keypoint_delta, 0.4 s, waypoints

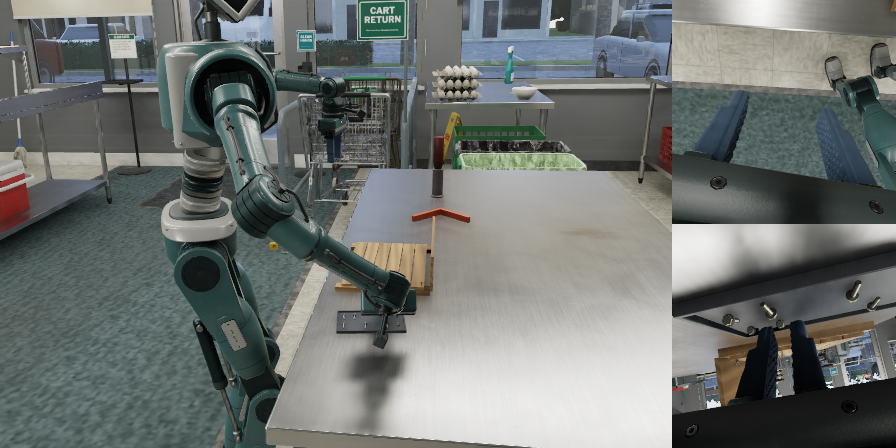R 96 610 1221, 2 60 80, -100 0 3, 13. L -14 401 1858, 0 100 0, -31 -1 -95, 56. Base. Camera 631, -1 32 95, 100 2 0

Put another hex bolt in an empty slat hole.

R501504500 L500500500 B500500500
